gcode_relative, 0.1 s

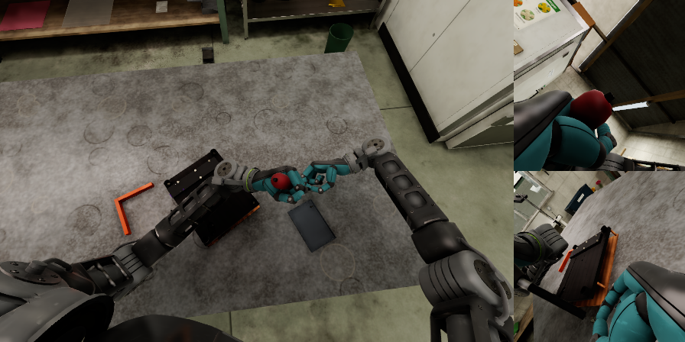R 434 -52 115, -96 16 -23, 23 92 -31, 0, tips 18 41 106, 19 53 108, 7 45 63, -10 43 56. L 336 -29 290, -54 -82 19, -77 39 -51, 0, tips 35 -64 103, 20 -38 68, 5 -37 67, -9 -34 61. Base. Camera 211 22 737, 33 14 -93, 40 -92 0

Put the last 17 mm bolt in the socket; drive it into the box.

T1 G91 G1 X0.1 Y-0.8 Z1.4
T2 M100 (ring) 0.1 0.1 1.0
